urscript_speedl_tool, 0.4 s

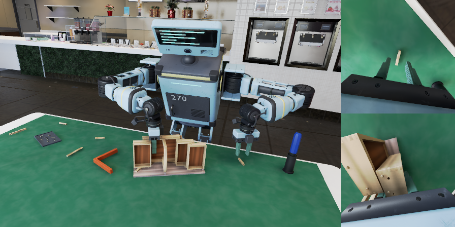R -59 546 902, 2 100 0, -13 1 99, 32. L 366 572 928, 0 100 0, 99 0 16, 40. Base. Camera 1386, 1 38 93, 100 -3 0

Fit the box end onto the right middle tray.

speedl(in_tool([-0.001, -0.005, 0.005, 0.00, 0.00, 0.00]), a=5) # right
rq_move(204) # right
speedl(in_tool([0.000, 0.000, 0.000, 0.00, 0.00, 0.00]), a=5) # left
rq_move(162) # left
set_base([0.000, 0.000, 0.000])
